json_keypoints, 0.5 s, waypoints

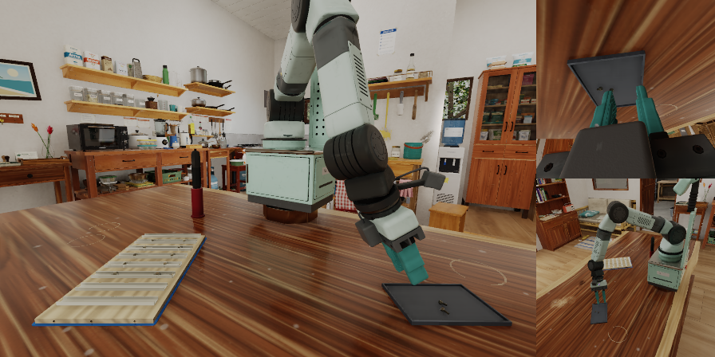R 288 391 55, -31 38 -87, -78 -63 0, 28. Camera 739 405 270, -82 -55 -16, -56 83 1
{"arm": {"points": [325.2, 346.0, 159.3, 307.0, 406.7, 54.5, 269.3, 376.2, 54.6]}}

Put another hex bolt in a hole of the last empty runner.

{"arm": {"points": [305.3, 396.1, 135.5, 299.2, 457.7, 29.8, 256.8, 434.1, 29.7]}}
